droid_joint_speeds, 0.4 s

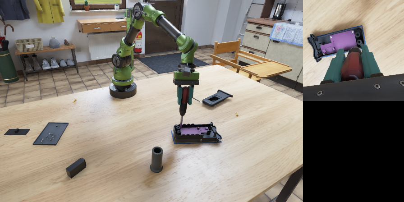R joints 20 27 -16 87 -21 65 -157, 408 -294 181, 9 -25 -96, -95 -30 -1, 32. Camera 453 -982 584, -22 83 -52, 96 28 3

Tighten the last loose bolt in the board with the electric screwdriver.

[0.00, 0.01, 0.00, 0.01, 0.01, -0.02, 0.00, 1.00]
